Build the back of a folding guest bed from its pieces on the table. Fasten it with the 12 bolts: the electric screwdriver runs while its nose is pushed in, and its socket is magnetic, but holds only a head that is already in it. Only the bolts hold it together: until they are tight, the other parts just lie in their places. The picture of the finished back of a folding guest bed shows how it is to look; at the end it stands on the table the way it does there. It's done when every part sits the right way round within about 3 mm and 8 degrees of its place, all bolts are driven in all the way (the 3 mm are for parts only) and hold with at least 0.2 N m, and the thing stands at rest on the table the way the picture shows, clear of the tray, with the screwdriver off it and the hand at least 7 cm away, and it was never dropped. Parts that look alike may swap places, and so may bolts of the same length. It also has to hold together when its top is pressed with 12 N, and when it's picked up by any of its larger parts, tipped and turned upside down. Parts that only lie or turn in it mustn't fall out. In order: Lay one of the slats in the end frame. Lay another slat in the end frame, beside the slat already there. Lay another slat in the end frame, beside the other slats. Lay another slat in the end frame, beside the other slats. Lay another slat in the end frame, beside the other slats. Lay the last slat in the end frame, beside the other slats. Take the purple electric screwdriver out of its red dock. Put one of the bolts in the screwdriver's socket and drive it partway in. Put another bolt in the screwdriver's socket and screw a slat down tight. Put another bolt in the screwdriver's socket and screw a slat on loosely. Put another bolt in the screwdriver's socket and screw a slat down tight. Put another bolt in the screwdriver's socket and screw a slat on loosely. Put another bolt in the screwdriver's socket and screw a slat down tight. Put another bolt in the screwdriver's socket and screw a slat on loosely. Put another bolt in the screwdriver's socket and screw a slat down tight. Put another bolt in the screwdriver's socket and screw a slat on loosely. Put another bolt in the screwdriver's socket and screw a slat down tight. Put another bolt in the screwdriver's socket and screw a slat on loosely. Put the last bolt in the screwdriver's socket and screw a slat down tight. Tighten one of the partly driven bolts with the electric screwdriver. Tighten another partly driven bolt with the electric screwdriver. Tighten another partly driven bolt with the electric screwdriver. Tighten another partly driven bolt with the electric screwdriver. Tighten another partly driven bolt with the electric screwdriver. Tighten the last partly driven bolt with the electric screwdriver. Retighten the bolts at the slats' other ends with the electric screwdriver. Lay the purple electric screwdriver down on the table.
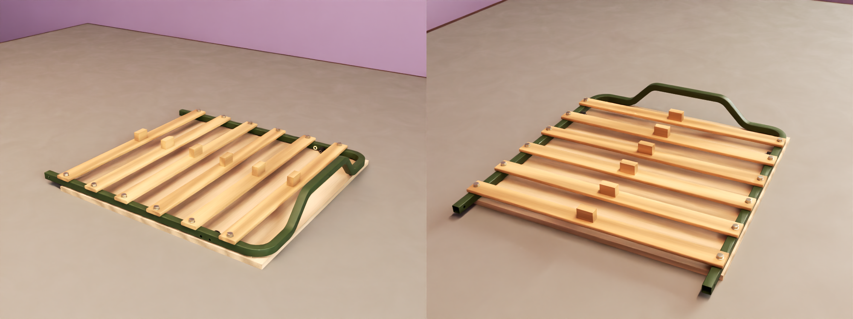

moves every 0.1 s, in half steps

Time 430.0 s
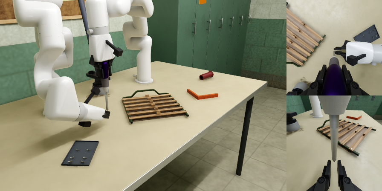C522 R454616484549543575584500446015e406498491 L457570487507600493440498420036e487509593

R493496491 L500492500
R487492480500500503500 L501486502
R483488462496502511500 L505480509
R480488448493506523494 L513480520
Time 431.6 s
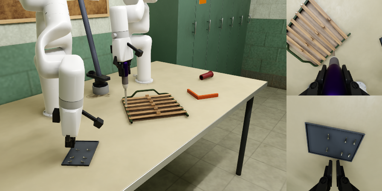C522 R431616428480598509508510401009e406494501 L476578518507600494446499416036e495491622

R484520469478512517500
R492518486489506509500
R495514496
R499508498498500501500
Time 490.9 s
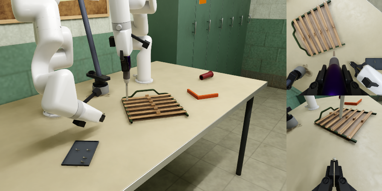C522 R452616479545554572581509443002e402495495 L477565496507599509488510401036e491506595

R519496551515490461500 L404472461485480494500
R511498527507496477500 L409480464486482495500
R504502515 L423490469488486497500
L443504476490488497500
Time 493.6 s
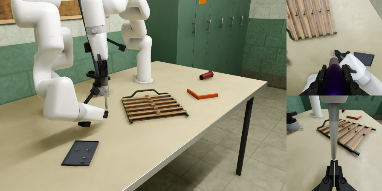C522 R454616485550544575584499445002e404497491 L457569488510599500508499400036e481514589

L500508500
L500506500
L500504500
R500500500
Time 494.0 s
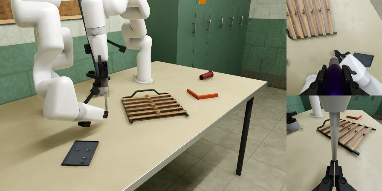C522 R454616485549544575584499445002e404497491 L457570488510599499510498400036e481513590

hold
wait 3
R500498500502500499500
hold
hold
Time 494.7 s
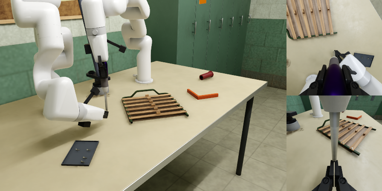C522 R454616485550543575584499445002e404498491 L457570488510599499510498400036e481513590

L501500504
L502500509
hold
hold
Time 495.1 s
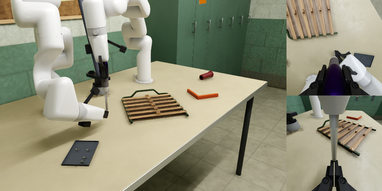C522 R454616485550543575584499445002e404498491 L457571489510599498510497400036e482511592

L498498501503500500500
L500498500
hold
hold
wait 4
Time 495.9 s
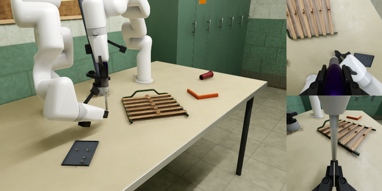C522 R454616485550543575584499445002e404498491 L457571488510599499510498400036e482511591

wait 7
R499500498500500500514
R499500498500500500509
hold
hold
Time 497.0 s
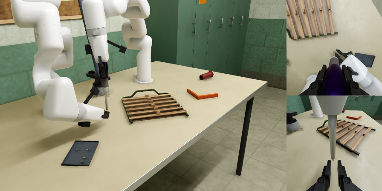C522 R454616484550543575584499445015e404498490 L457571489510599500510499400036e482512591

hold
hold
L500498500
R499500498
R496496495
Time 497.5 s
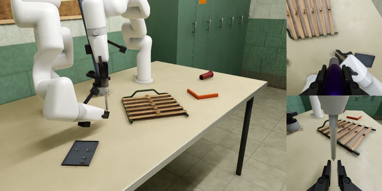C522 R453616485550543575584499445015e404498490 L457571489510599500510499400036e482512591

R492492486500500503500 L500494500
R489488476501502504500 L500488500
R484488467504508515500 L502480506500504500500
R483490462509516528494 L506478518500508500500
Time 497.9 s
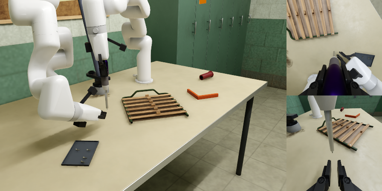C522 R451614479549545574581507442015e403497491 L457569490510599500508499400036e482511591

R489494463513526543500 L515482536500518500500
R496500465517536555500 L524492554500528500500
R499500463518544562500 L532504574500536500500
R499502463519548564500 L533510585500540500500
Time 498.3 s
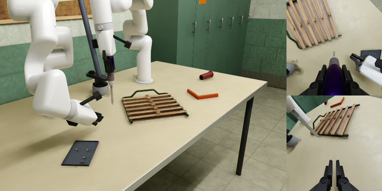C522 R449613471549556567552543426008e401496493 L463568502510599497486498401036e487500603

R499500466518550562500 L534512593501544502500
R499502466519552561500 L536514596501546502500
R499502463517554558500 L540516588500542500500
R497504467517556555500 L530520575502536499500
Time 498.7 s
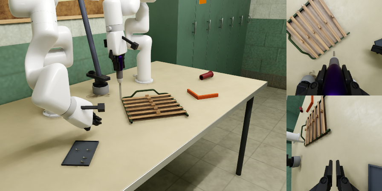C522 R449613464546567558499566425008e401494497 L471572521508599494456498410036e493491623

R497500464516560553500 L524524557502528499500
R500500464518562552500 L518526537500518500500
R500502464515562549500 L509524518500508500500
R498500461514564547500 L502518506
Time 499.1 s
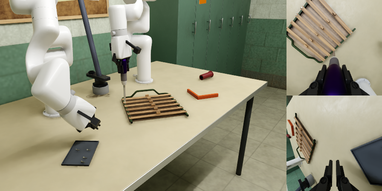C522 R449613458544576549450565443008e400493500 L474577528508599493446499416036e496489631

R496500462514566545500 L500506500
R498502461513568543500 L500502500
R498504461513570540500
R499500463513572536500
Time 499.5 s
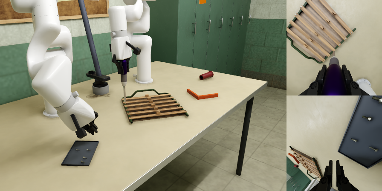C522 R449614448539585535411545492008e399492501 L474578528508599493446499416036e496489631

R497502464511574534500
R499502463510574533500
R499502466509572528500
R498500461508576527500
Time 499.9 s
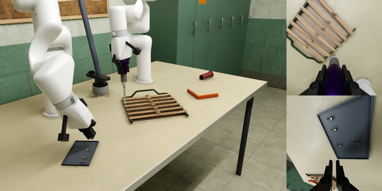C522 R449614441536590524411525538008e399492503 L474578528508599493446499416036e496489631

R499502466508576524500
R499502463509580521500
R496502462506580518500
R499500463505580516500
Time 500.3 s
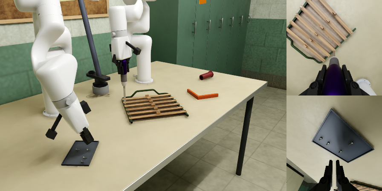C522 R448614431530595509450508586008e400492503 L474578528508599493446499416036e496489631

R500504467504578512500e516502505
R500506467502574509500
R499512473502562506500
R503516478502548503500
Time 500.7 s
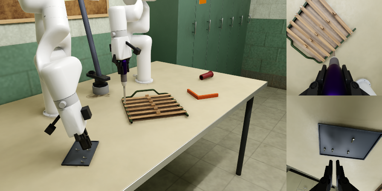C522 R448616425526596497497504600008e404493503 L474578527508599493446499416036e496489631

R505520486501530502500
R507516492498514501500
R504512499
R502504499500500500500
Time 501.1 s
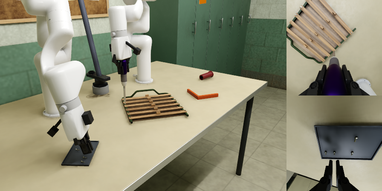C522 R449619423525597495507504600008e407494502 L474578528508599493446499416036e496489631

hold
hold
hold
hold
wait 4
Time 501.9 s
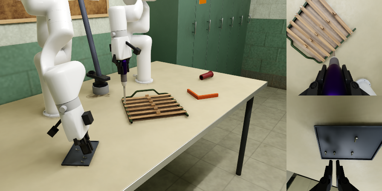C522 R449619423525597495506504600008e408494502 L474578528508599493446499416036e496489631

hold
hold
hold
hold
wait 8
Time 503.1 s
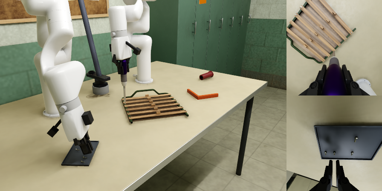C522 R449619423525597495506504600008e408494502 L474578528508599493446499416036e496489631

hold
hold
hold
hold
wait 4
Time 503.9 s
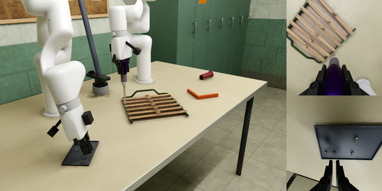C522 R449619423525597495506504600008e408494502 L474578528508599493446499416036e496489631

hold
hold
hold
hold
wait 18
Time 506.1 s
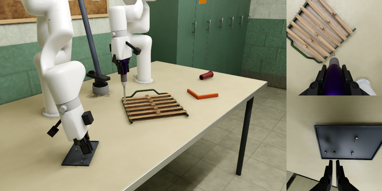C522 R449619423525597495506504600008e408494502 L474578528508599493446499416036e496489631

hold
hold
hold
hold
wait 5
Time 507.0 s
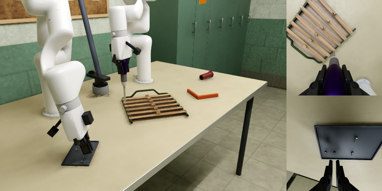C522 R449619423525597495506504600008e408494502 L474578528508599493446499416036e496489631

L500500500
L502504499
L503508500
L503508500
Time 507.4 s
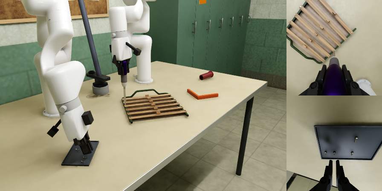C522 R449619423525597495506504600008e408494502 L474579527508599493446499416036e495489631

L503506500
L501504502
L500504500
hold
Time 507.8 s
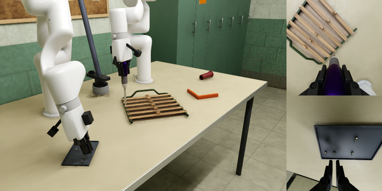C522 R449619423525597495506504600008e408494502 L474581527508599493446499416036e495489630

hold
hold
hold
L500498500
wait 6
L500500500
